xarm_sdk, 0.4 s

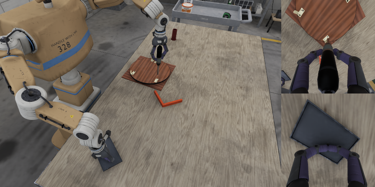R 474 -386 2, 2 14 -99, 99 -11 0, 0, tips 0 -7 130, 0 6 130. L 530 226 193, 4 -2 -100, 71 71 2, 23, tips 0 20 146, 0 -20 146. Base. Camera 762 -677 824, -25 65 -71, 93 37 1
right.set_servo_cartesian([474.3, -385.9, 1.7, 179.8, -8.0, 83.6])
right.set_gripper_position(0)
right.move_thumb(0.0, -7.3, 129.7)
right.move_index(0.0, 6.0, 130.5)
left.set_servo_cartesian([529.6, 226.0, 193.2, 178.8, 2.4, 134.9])
left.set_gripper_position(158)
left.move_thumb(0.0, 19.9, 145.6)
left.move_index(0.0, -20.2, 146.0)
base.move(0.0, 0.0, 0.0)

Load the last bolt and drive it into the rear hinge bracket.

right.set_servo_cartesian([474.1, -385.8, 6.6, 179.8, -8.0, 83.6])
right.move_thumb(0.0, 0.6, 124.6)
right.move_index(0.0, -7.0, 122.4)
left.set_servo_cartesian([516.6, 210.1, 201.7, 178.9, 2.3, 132.1])
left.set_gripper_position(56)
left.move_thumb(0.0, -4.1, 134.6)
left.move_index(0.0, 15.2, 127.5)
